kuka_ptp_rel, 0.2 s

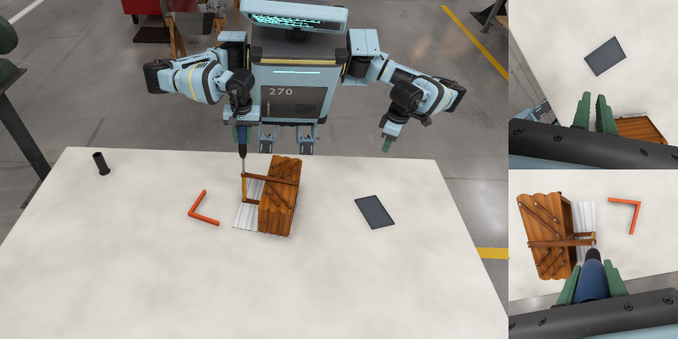R joints 124 44 -84 114 104 -99 72, 426 -182 1090, 0 0 -100, 1 -100 0, 34. L joints 94 63 -54 122 94 -111 118, 401 311 1052, 0 0 -100, 87 -49 0, 11. Torso joints 446. Base. Camera 1283 -98 1823, -70 -4 -71, -5 100 0

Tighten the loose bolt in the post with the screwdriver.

R: PTP_REL {A1 -0.22, A2 0.04, A3 -0.09, A4 0.12, A5 -0.23, A6 0.17, A7 0.03}
R: GRIP(0.6)
